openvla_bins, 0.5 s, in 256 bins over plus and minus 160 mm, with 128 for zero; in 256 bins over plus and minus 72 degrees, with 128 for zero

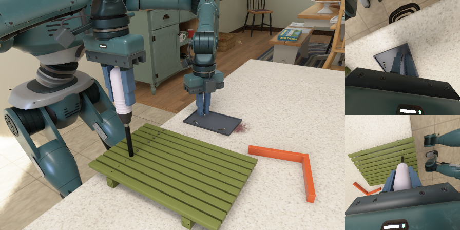R -101 -36 512, 5 88 48, -82 -23 52, 33. L 96 -14 800, 4 88 48, 93 -21 29, 10. Base. Camera 394, -4 -87 -48

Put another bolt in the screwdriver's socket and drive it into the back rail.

128 128 128 128 128 128 0 128 128 128 128 128 128 23 128 128 128
